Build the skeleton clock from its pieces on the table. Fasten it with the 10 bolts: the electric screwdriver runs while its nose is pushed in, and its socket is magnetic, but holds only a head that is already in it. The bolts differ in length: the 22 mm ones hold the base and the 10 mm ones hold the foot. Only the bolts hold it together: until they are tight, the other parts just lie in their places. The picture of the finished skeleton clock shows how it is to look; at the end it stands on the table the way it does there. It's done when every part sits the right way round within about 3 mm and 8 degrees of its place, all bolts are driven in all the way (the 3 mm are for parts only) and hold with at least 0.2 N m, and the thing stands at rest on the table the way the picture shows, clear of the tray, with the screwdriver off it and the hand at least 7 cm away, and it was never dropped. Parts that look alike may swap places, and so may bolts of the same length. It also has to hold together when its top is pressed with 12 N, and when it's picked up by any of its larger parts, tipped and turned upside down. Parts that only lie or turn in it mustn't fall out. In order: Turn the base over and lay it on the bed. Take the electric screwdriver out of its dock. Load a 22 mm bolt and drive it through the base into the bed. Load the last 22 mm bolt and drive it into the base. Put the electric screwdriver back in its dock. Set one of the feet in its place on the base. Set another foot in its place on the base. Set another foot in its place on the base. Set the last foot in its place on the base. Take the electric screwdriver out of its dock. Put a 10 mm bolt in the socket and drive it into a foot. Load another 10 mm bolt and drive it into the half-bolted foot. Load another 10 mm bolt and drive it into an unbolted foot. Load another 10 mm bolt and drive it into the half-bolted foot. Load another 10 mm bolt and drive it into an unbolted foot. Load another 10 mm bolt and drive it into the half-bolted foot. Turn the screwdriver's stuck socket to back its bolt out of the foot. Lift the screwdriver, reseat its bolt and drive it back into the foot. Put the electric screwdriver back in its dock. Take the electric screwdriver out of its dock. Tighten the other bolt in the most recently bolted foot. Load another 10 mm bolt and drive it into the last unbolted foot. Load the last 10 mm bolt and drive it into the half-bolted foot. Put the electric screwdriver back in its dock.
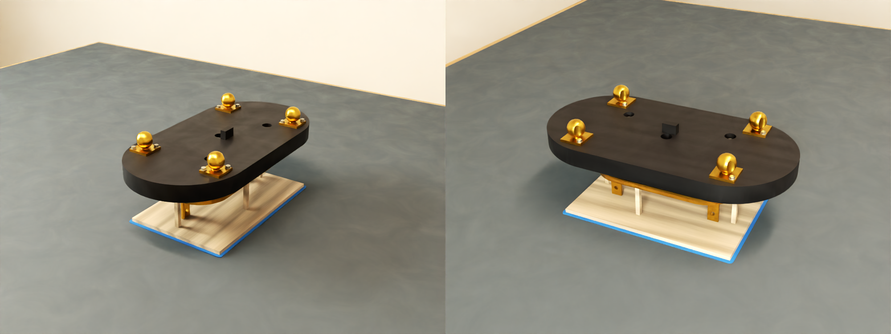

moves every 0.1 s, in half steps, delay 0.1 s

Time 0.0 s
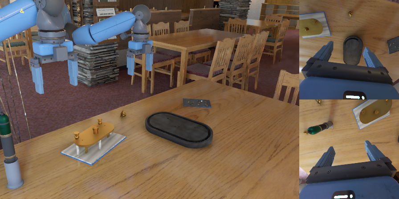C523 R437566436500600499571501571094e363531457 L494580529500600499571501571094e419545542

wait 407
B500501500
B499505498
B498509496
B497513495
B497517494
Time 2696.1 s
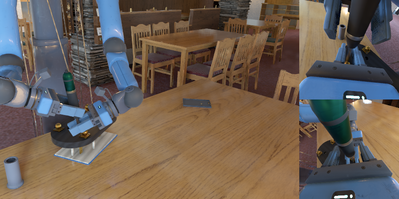C523 R448589452580541544545506411061e373570501 L439607449414539466460494592023e466559541

hold
hold
hold
hold
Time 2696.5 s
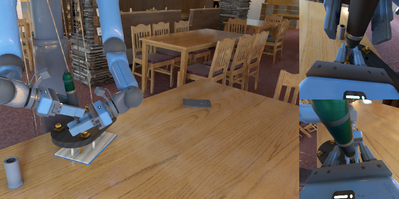C523 R448589452580541544545506411061e373570501 L439607449414539466460494592023e466559541

hold
hold
hold
hold
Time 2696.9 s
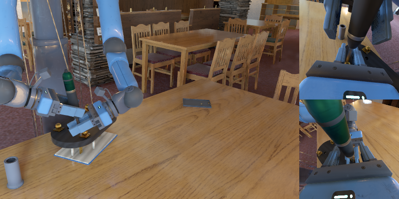C523 R448589452580541544545506411061e373570501 L439607449414539466460494592023e466559541

hold
hold
hold
hold
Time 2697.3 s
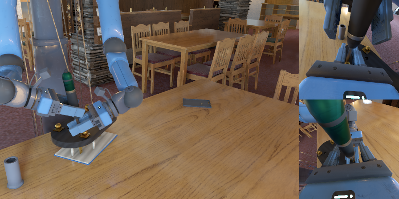C523 R448589452580541544545506411061e373570501 L439607449414539466460494592023e466559541

hold
hold
hold
hold
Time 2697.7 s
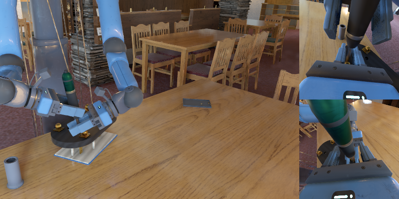C523 R448589452580541544545506411061e373570501 L439607449414539466460494592023e466559541

hold
hold
hold
hold
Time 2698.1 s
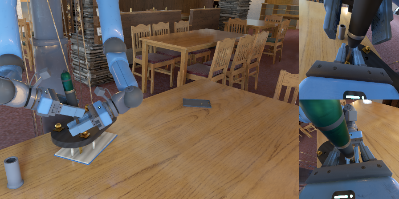C523 R448589452580541544545506411061e373570501 L439607449414539466460494592023e466559541

hold
hold
hold
hold
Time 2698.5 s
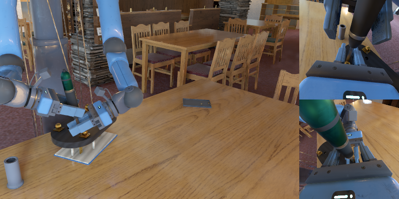C523 R448589452580541544545506411061e373570501 L439607449414539466460494592023e466559541

hold
L500500502500500500503
hold
L500498500
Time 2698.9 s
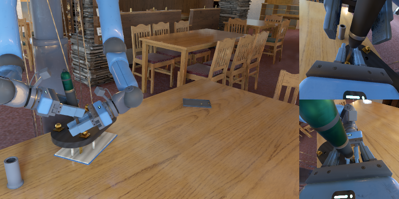C523 R448589452580541544545506411061e373570501 L439607449414539466460494592023e466559541

L500498500500500500476
hold
hold
hold
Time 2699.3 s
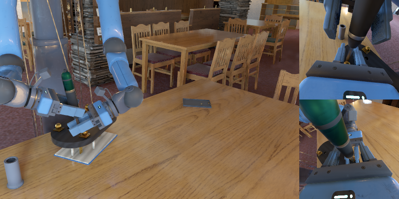C523 R448589452580541544545506411061e373570501 L439607449414539466460494592026e466559541

hold
hold
hold
hold
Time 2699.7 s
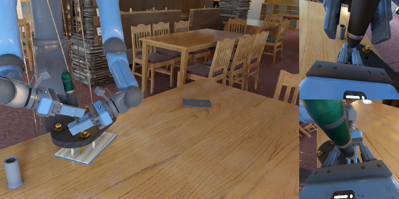C523 R448589452580541544545506411061e373570501 L439607449414539466461494592014e466559541

hold
L498500500500492500500
L500500498500484500500
L500500498500482500500
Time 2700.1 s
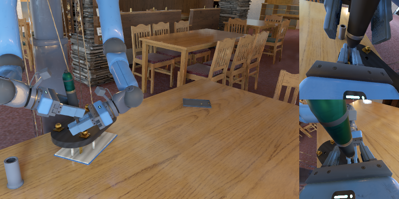C523 R448589452580541544545506411061e373570501 L439607449415539463458494591014e466560543

L499500496502482500500
L501500496504480499500
L501500496502480502500
L501500496502480502500
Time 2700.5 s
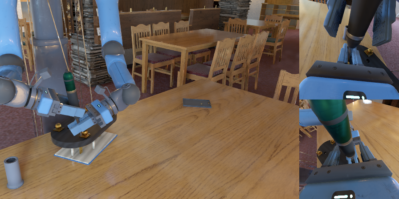C523 R448589452580541544545506411061e373570501 L440607448421539452446495584014e463564550

L503500493502480502500
L503500495502480502500
L503500495502480502500
L505500495502480502500
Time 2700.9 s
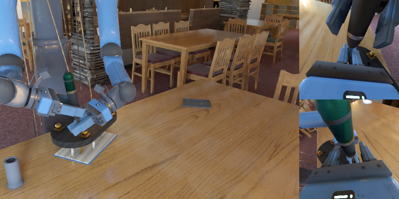C523 R448589452580541544545506411061e372570501 L440607447429539441434496575014e460567556

L505502495504480501500
L505502495505480503500
L505500495505480503500
L506500497502480502500
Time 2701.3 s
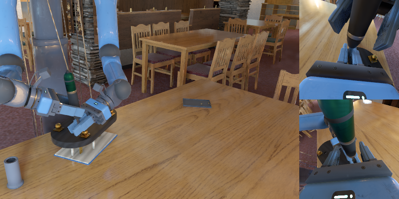C523 R448589452580540544545506411061e372570501 L441607446439539431424496565014e458570562

L508500497503480504500
L507500495503480504500
L507500495503480504500
L507500495503480504500
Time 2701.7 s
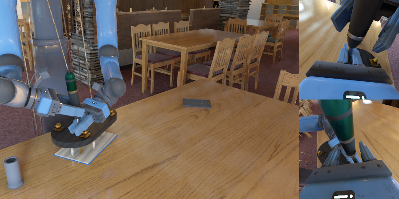C523 R448589452580540544545506411061e372570501 L442607446450539423416496553014e455571567

L507500495505480503500
L507500495505486505500
hold
hold
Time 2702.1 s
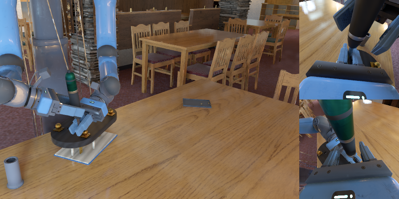C523 R448589452580540544545506411061e372570501 L443607445459539417410496543015e454572571

L504500497503498504500
hold
hold
R500500500
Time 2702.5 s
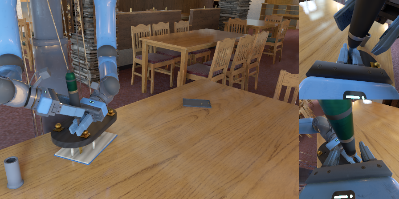C523 R448589452580540544545506411061e372570501 L443607445460539417409496542015e454572571

L502502498503500506515
L501502496503500504509
hold
hold
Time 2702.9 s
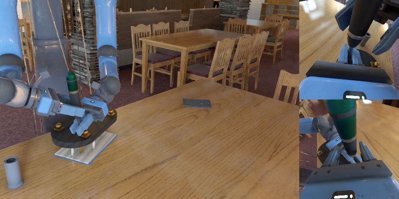C523 R448588452580541544545506411061e373570501 L443607446460540417409496542014e454572571

hold
R502500498
hold
hold
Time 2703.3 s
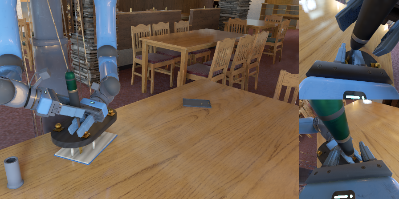C523 R448589452580540544545506411061e372570501 L443607445460540418409495542024e454572571

hold
hold
L498500500500506500500
L496498503500518500500
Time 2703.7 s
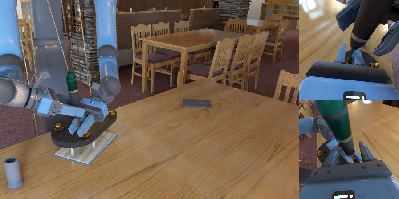C523 R448589452580541544545506411061e373570501 L443607445460540418409494542024e454572571

L495496505500528502500
L493496507500532502500
L491498507498532500500
L491500505500532500500
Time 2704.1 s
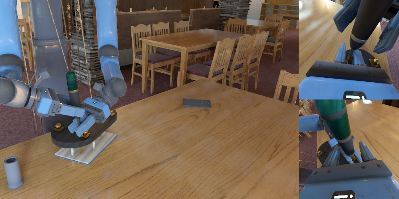C523 R448589452580541544545506411061e373570501 L442607446445539426418494557023e456571565

L491500507500532500500
L493498507500532500500
L493500507500532500500
L493500507502532500500
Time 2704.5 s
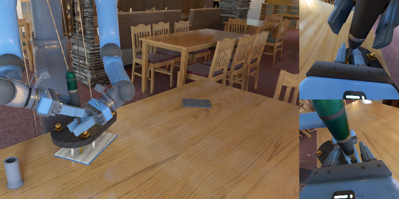C523 R448589452580541544545506411061e373570501 L441607447429539441434495575023e460567556

L493502509502532500500
L495502509502532500500
L497500507502528500500
L499498504
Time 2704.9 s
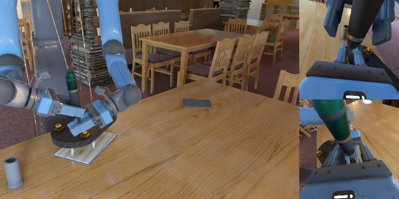C523 R448589452580541544545506411061e373570501 L439607449417539460454494589023e465561545

L498500502500504500500
hold
hold
hold
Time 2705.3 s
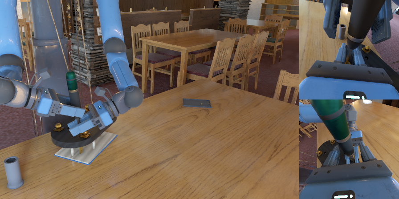C523 R448589452580541544545506411061e373570501 L439607449414539466460494592023e466559541

hold
hold
hold
hold
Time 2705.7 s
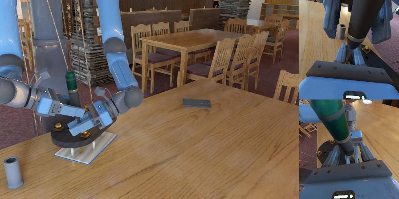C523 R448589452580541544545506411061e373570501 L439607449415539466460494592023e466559541

hold
hold
hold
hold
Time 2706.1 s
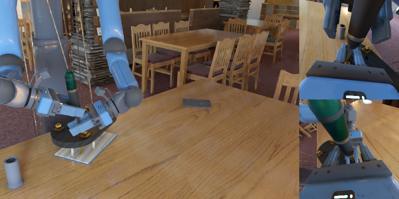C523 R448589452580541544545506411061e373570501 L439607449415539465460494592023e466559541

hold
hold
hold
hold
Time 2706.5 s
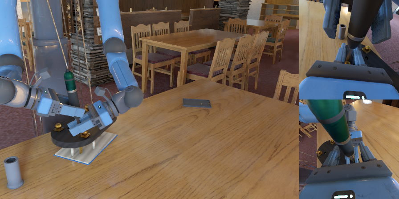C523 R448589452580541544545506411061e373570501 L439607449415539465460494592023e466559541

hold
hold
hold
hold
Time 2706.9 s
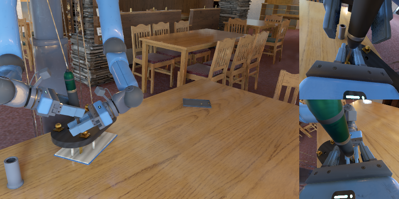C523 R448589452580541544545506411061e373570501 L439607449415539465460494592023e466559541

hold
hold
hold
hold
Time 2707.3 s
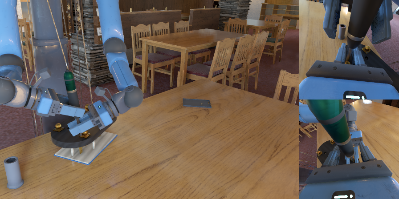C523 R448589452580541544545506411061e373570501 L439607449415539465460494592023e466559541

hold
hold
hold
hold
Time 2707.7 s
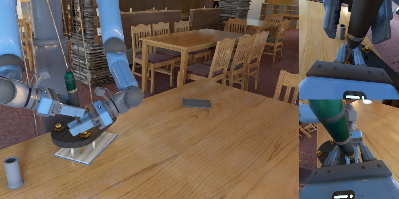C523 R448589452580541544545506411061e373570501 L439607449415539465460494592023e466559541

hold
hold
hold
hold
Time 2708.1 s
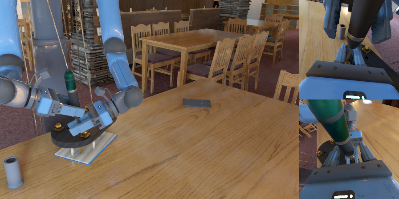C523 R448589452580541544545506411061e373570501 L439607449415539465460494592023e466559541

hold
hold
hold
hold
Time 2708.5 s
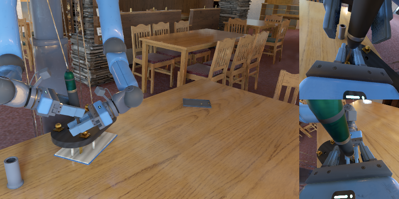C523 R448589452580541544545506411061e373570501 L439607449415539465460494592023e466559541

hold
hold
hold
hold
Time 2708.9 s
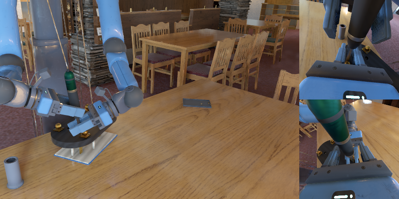C523 R448589452580541544545506411061e373570501 L439607449415539465460494592023e466559541

hold
hold
hold
hold
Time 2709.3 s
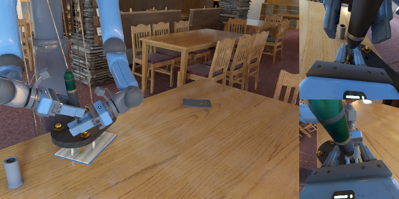C523 R448589452580541544545506411061e373570501 L439607449415539465460494592023e466559541

hold
hold
hold
hold
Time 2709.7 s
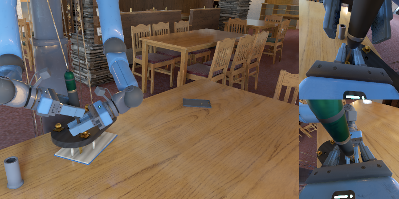C523 R448589452580541544545506411061e373570501 L439607449415539465460494592023e466559541

hold
hold
hold
hold
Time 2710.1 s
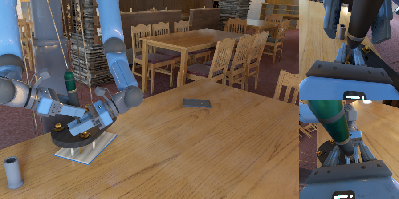C523 R448589452580541544545506411061e373570501 L439607449415539465460494592023e466559541

hold
hold
hold
hold
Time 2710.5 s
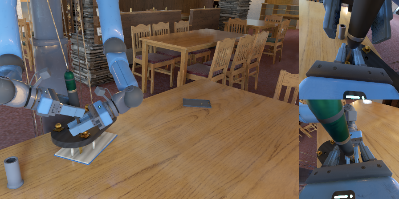C523 R448589452580541544545506411061e373570501 L439607449415539465460494592023e466559541

hold
hold
hold
hold
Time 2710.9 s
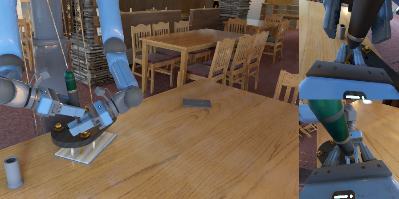C523 R448589452580541544545506411061e373570501 L439607449415539465460494592023e466559541

hold
hold
hold
hold
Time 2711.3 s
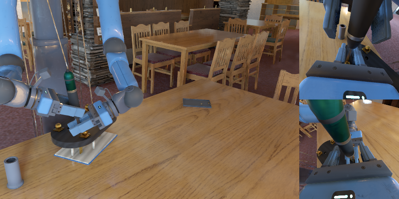C523 R448589452580541544545506411061e373570501 L439607449415539465460494592023e466559541

hold
hold
hold
hold
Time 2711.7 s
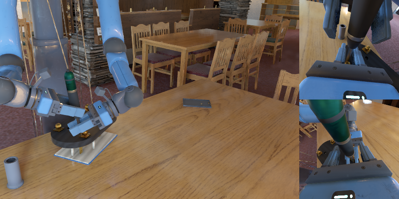C523 R448589452580541544545506411061e373570501 L439607449415539465460494592023e466559541

hold
L500498500500498500500
L502500498500488498500
L503500493497476496500
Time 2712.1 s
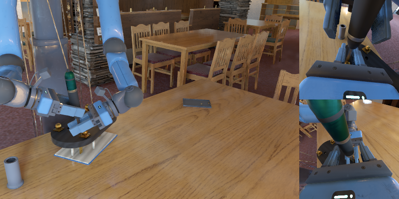C523 R448589452580541544545506411061e373570501 L439607449415539465460494591023e466559542

L503500493497470496500
L505498493496468499500
L505500493496468499500
L507500493497468496500
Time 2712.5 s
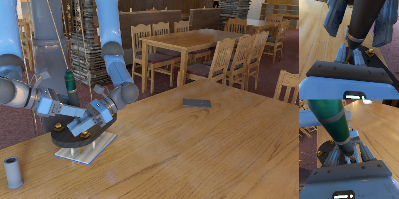C523 R448589452580540544545506411061e373570501 L440607447425540448442496581023e462566552

L507500493497468496500
L505500493495468497500
L505500495495468497500
L508500497497468496500
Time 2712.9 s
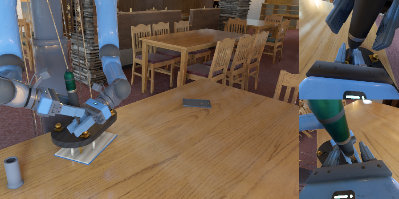C523 R448589452580540544545506411061e373570501 L441607446440541431424500565023e457570563

L508500497498468498500
L508498497498470498500
L506498497498480498500
L502498500498492498500
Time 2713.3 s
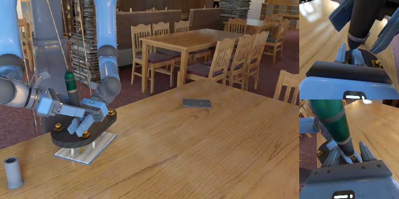C523 R448589452580540544545506411061e373570501 L443607445459540418411502545023e454572571

L500500500
hold
hold
hold
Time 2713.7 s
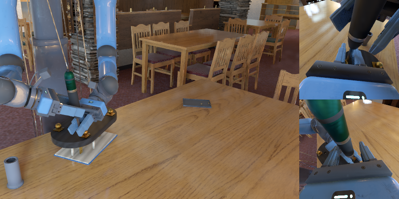C523 R448589452580541544545506411061e373570501 L443607445463540416409503542023e453572572

L498500500500500500497
hold
L500498500500500500507
hold
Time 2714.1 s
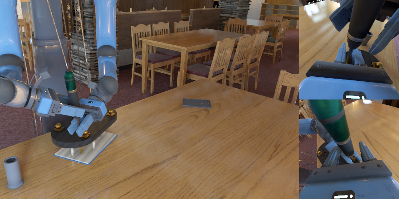C523 R448589452580541544545506411061e373570501 L443607445463540416409503542023e453572572

L500500502500500500504
L503498506
L506494513500500500503
L507492517
